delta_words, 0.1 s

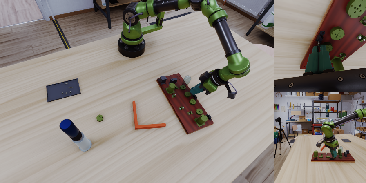R 311 539 384, -32 93 17, -56 -4 -83, 5. Camera 588, 6 83 56, 100 -7 0

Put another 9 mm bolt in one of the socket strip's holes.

R up 3 open 1
